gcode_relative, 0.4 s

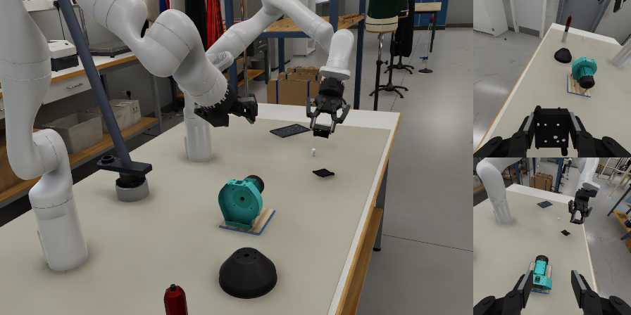R 431 -95 322, 0 76 -65, 98 14 16, 56. L 543 255 200, 1 -77 -63, -97 -15 17, 46. Camera 821 -890 605, -41 82 -39, 90 42 -6

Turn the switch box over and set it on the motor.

T1 G91 G1 X21.0 Y7.4 Z-13.6 A12.3 B20.0 C-9.4 S56.3
T2 G91 G1 X-12.4 Y-79.5 Z35.1 A-14.2 B12.1 C5.4 S36.4
